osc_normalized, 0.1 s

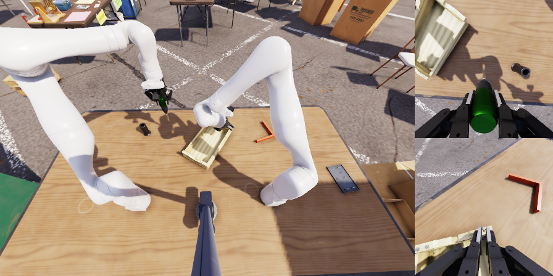R 460 -148 865, 42 -48 -77, -74 -67 1, 6. L 495 212 1027, 0 0 -100, -8 100 0, 32. Camera -90 -2 1573, 54 -2 -84, -3 -100 0

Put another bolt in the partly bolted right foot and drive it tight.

[0.001, 0.003, -0.005, 0.000, 0.000, 0.000, 1.00, 0.000, 0.000, 0.000, 0.000, 0.000, 0.000, 1.00]
